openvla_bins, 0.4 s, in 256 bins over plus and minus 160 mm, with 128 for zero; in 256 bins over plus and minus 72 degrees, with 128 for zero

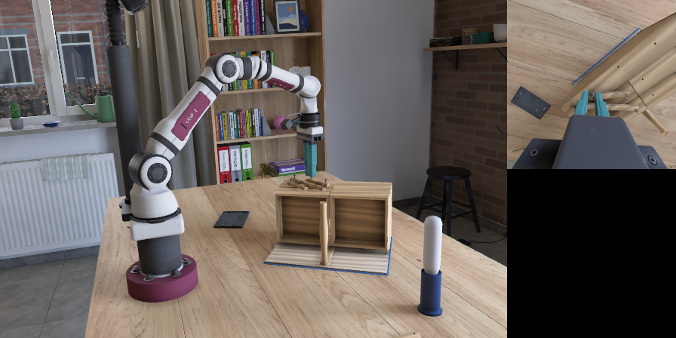R 168 10 1315, 6 97 24, 44 19 -88, 12. Camera 523, -6 -97 -23

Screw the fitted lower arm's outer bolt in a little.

128 129 129 128 128 128 20
